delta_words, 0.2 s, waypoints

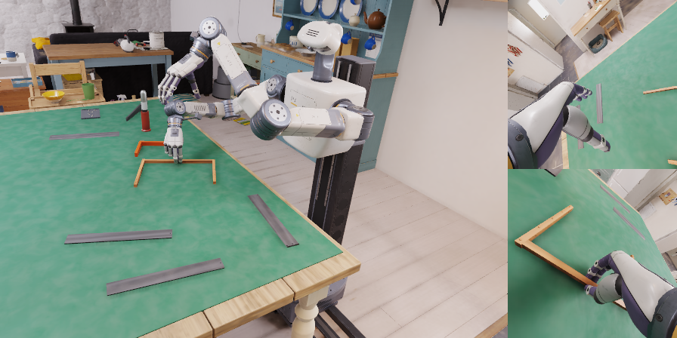R -282 718 1419, 0 100 0, 12 0 -99, 6, tips 15 36 124, 23 57 125, 6 57 125, -10 40 61, -21 40 55. L -210 349 1127, 0 100 0, 85 0 52, 96, tips 15 12 123, 21 -106 124, 4 -106 125, -13 -107 122, -28 -104 102. Base. Camera 733, 3 46 89, 100 -6 0

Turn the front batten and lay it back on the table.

R up 20 tipaway 0 close 6t503528487i497486494m499486493r500501496l500501497 L right 0
